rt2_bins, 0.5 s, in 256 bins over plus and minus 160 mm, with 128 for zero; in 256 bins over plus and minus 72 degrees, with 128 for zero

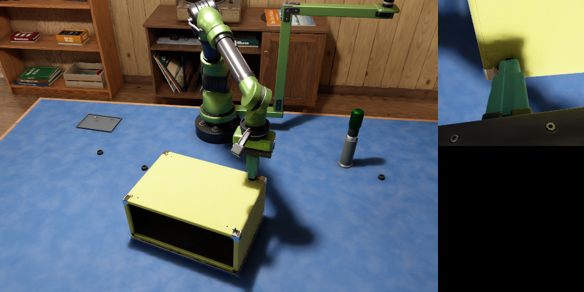R 410 147 171, 0 0 -100, -18 -98 0, 0. Camera 1140 166 814, -78 -11 -61, -13 99 -1

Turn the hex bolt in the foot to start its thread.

0 128 128 127 128 128 38 255
